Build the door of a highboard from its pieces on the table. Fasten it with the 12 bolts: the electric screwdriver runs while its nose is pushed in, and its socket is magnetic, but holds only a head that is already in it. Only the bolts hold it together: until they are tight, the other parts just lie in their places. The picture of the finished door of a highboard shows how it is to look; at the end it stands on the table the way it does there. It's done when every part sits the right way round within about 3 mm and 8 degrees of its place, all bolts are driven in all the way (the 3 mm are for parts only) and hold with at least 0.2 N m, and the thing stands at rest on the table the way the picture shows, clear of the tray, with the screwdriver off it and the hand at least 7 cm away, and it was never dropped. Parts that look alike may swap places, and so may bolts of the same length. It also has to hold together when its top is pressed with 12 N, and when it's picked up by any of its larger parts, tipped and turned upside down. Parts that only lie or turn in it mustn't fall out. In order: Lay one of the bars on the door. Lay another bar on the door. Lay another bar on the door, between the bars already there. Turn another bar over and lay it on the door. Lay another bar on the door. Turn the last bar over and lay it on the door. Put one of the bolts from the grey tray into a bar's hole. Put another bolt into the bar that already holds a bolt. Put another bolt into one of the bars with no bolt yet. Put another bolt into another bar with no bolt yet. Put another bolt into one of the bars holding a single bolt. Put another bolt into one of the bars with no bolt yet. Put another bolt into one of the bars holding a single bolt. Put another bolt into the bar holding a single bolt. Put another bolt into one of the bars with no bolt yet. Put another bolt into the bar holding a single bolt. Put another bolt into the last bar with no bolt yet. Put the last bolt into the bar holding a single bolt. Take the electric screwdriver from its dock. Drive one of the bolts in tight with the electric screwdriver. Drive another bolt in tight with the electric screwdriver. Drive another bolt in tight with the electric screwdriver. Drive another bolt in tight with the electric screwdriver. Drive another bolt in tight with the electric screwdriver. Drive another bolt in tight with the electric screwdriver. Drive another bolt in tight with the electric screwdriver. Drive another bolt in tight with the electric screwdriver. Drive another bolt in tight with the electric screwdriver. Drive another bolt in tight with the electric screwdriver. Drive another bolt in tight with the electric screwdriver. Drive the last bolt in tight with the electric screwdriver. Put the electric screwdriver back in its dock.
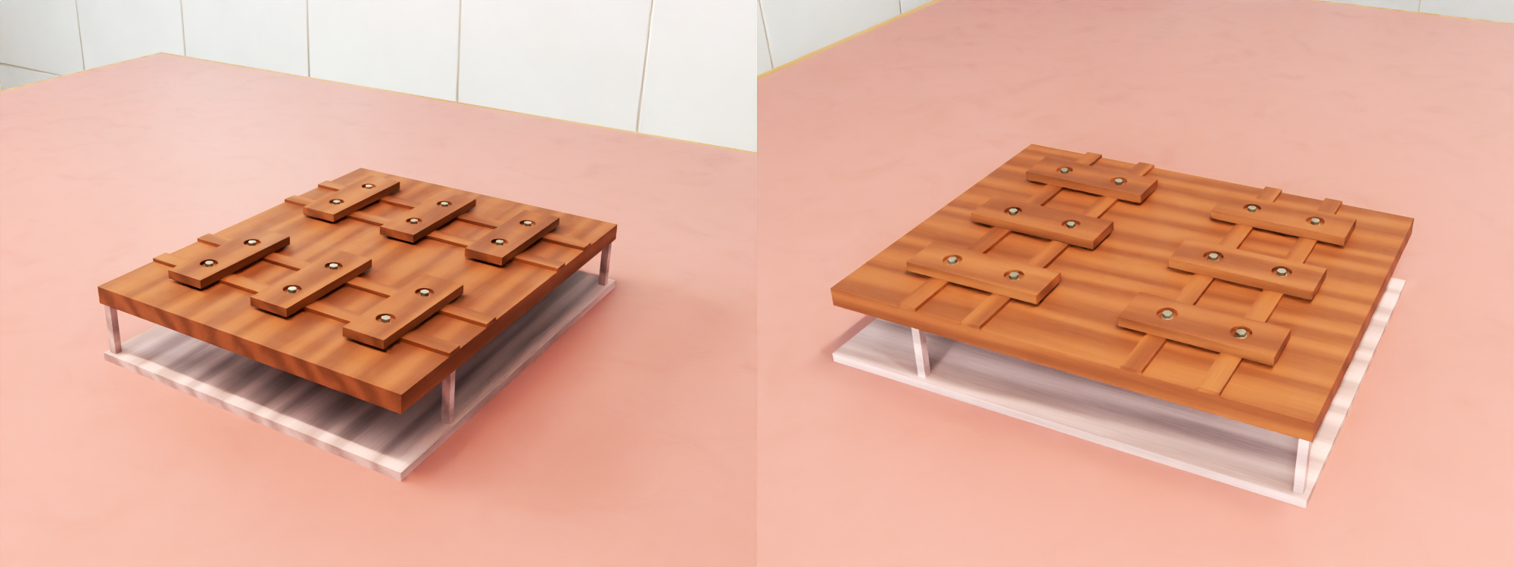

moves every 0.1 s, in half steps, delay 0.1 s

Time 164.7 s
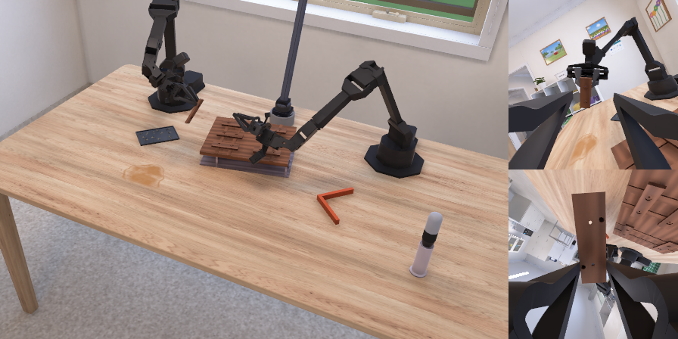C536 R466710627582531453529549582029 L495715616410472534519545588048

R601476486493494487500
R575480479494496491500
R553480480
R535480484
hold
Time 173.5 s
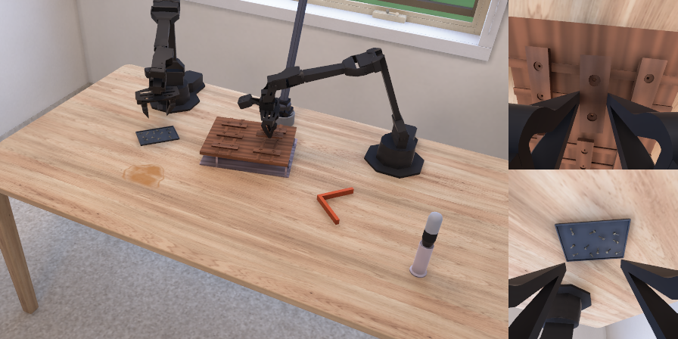C536 R424746664493596527406503466065 L525749645498599511488511401029

L503508505
L499500504
L497492505
hold
hold
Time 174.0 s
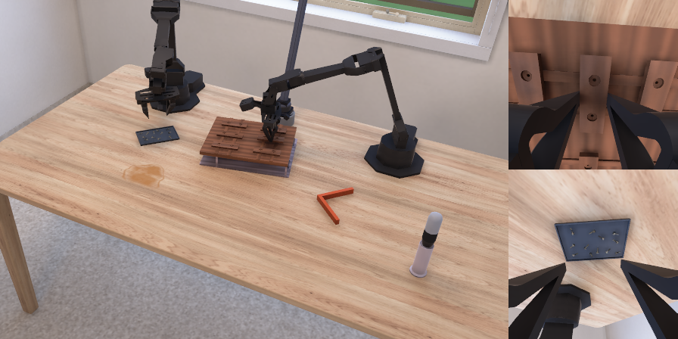C536 R424746664493596527406502466065 L526754646497600506485506401029

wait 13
L495480503501500506500
L494474501502500508500
L492476502502500510500
L492478500
L494488499
L496498499501500506500
L496500499501500504500
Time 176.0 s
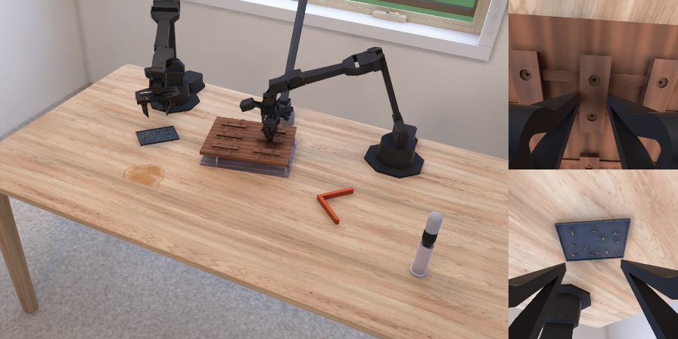C536 R424746664493596527406502466065 L526754646496600507485506401029

L496498499
hold
hold
hold
hold
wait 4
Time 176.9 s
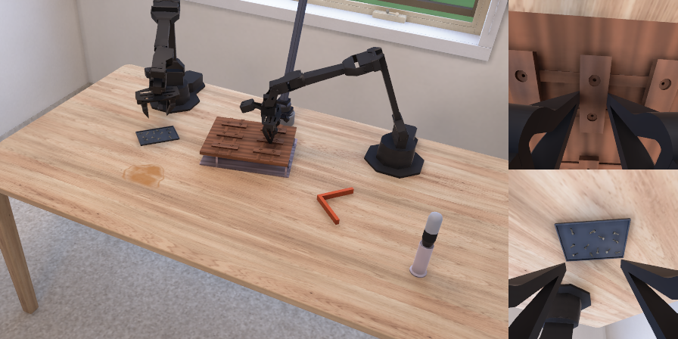C536 R424746664493596527406502466065 L526755646496600507486506401029

hold
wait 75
L496494501500500502515
hold
hold
hold
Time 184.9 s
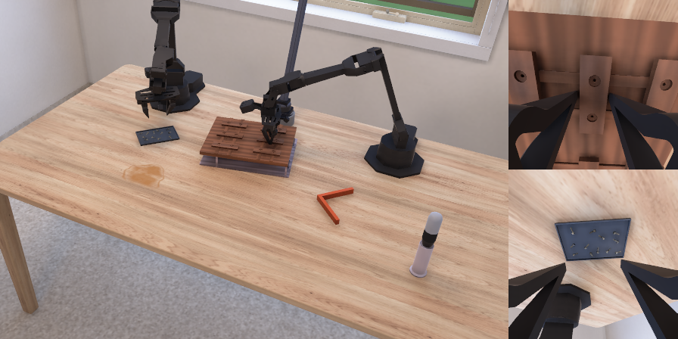C536 R424746665493596527406502466065 L526756646496600507486507401042

R501484496494498499500 L494480499499500506500
R503480493 L488462501500500508500
R502474491492502500500 L487446499500500510500
R502470491492504500500 L487436497501498512500
R503472495494512499500 L487428488503494512500
R506480501496520499500 L489424478505488511500
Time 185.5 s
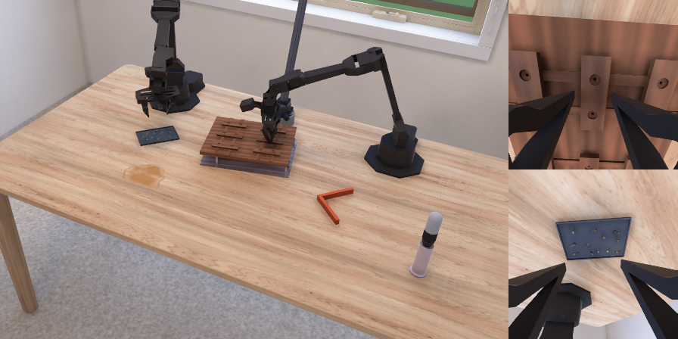C536 R424746665493596527406503466065 L526754646496600507485507401044

R510496508498532498460 L490420455510478510500
R515514513499544496460 L488418429516466509500
R516532519503554495460 L491422404522454507500
R518544518505558495461 L496430386526444507500
R518550518507560496500 L502436381528440506518
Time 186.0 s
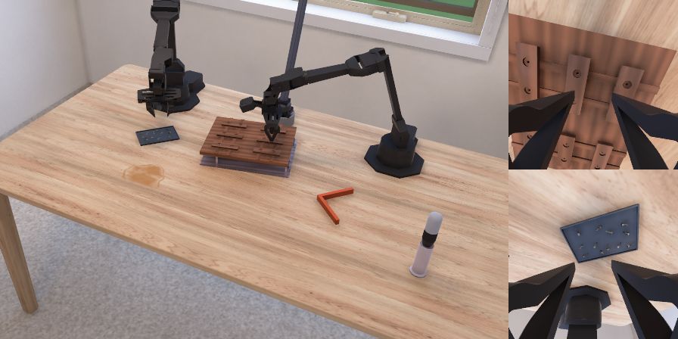C536 R427749667502595530400504491039 L526746636495599516504516401044

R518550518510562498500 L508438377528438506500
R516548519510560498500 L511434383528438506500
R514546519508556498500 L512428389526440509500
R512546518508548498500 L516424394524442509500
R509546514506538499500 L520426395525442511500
